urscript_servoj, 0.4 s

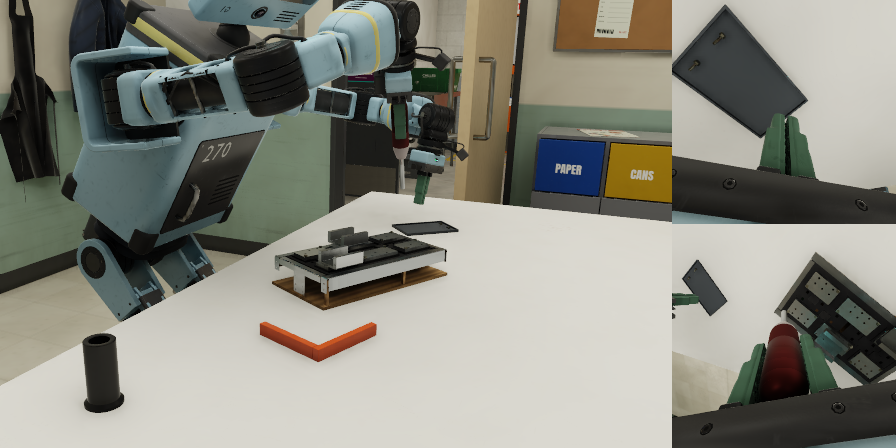R joints 126 17 -73 91 -78 91 57, 493 16 298, -1 31 -95, 33 -90 -29, 33. L joints 95 67 -70 107 -87 88 26, 452 346 86, -11 -18 -98, -18 -96 20, 2. Torso joints 377. Base. Camera 850 -1163 422, -37 89 -25, 92 39 2
servoj([2.2006, 0.2973, -1.2827, 1.5817, -1.3651, 1.5862, 0.9879]) # right
rq_move(179) # right
servoj([1.6580, 1.1777, -1.2246, 1.8640, -1.5232, 1.5446, 0.4592]) # left
rq_move(251) # left
set_torso([0.377])
set_base([0.000, 0.000, 0.0000])

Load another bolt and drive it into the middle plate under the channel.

servoj([2.1381, 0.1173, -1.2228, 1.2537, -1.4029, 1.4062, 0.8129]) # right
rq_move(254) # right
servoj([1.6884, 1.0949, -1.1983, 1.7021, -1.4363, 1.6001, 0.6804]) # left
rq_move(255) # left
